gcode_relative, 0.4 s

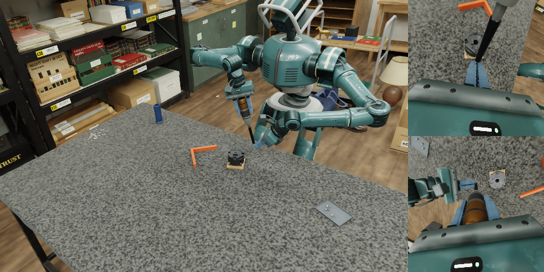R 450 19 1041, -5 25 -97, 46 -85 -25, 38. L 438 73 885, 13 -65 -75, -98 -21 1, 3. Base. Camera 1412 636 1671, -63 -56 -54, -63 78 -7

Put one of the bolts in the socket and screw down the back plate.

T1 G91 G1 X0.3 Y-0.5 Z0.0 A-1.2 B-10.3 C39.7 S0.0
T2 G91 G1 X-0.5 Y0.5 Z0.8 A0.3 B0.0 C0.1 S0.0
